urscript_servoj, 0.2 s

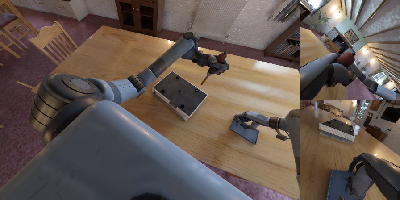R joints 27 46 -23 69 91 -76 -58, 556 -320 20, -21 11 -97, 45 89 0, 2, tips 17 33 107, 25 60 109, 6 44 75, -13 41 67. L joints 39 12 -9 75 110 -85 19, 544 -46 308, -76 -65 2, -65 76 -2, 0, tips 38 -57 105, 24 -36 71, 6 -35 70, -12 -31 65. Torso joints 675. Base. Head 35 62. Camera 103 37 651, 38 27 -88, 57 -82 0
servoj([0.4765, 0.8083, -0.4040, 1.1962, 1.5911, -1.3183, -1.0181]) # right
rq_move(249) # right
set_thumb([0.017, 0.033, 0.107]) # right
set_index([0.025, 0.060, 0.109]) # right
set_middle([0.006, 0.044, 0.075]) # right
set_ring([-0.013, 0.041, 0.067]) # right
servoj([0.6767, 0.2170, -0.1608, 1.3037, 1.9228, -1.4819, 0.3356]) # left
rq_move(255) # left
set_thumb([0.038, -0.057, 0.105]) # left
set_index([0.024, -0.036, 0.071]) # left
set_middle([0.006, -0.035, 0.070]) # left
set_ring([-0.012, -0.031, 0.065]) # left
set_torso([0.675])
set_base([0.000, 0.000, 0.0000])
set_head([0.6105, 1.0857])

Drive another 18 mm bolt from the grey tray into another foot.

servoj([0.4843, 0.7875, -0.4131, 1.1542, 1.5865, -1.3159, -1.0576]) # right
set_ring([-0.013, 0.041, 0.066]) # right
servoj([0.6758, 0.2195, -0.1627, 1.3113, 1.9202, -1.4806, 0.3369]) # left
set_thumb([0.037, -0.060, 0.104]) # left
set_index([0.025, -0.045, 0.056]) # left
set_middle([0.006, -0.043, 0.058]) # left
set_ring([-0.013, -0.042, 0.055]) # left
set_base([0.000, 0.000, -0.0003])
set_head([0.6090, 1.0857])
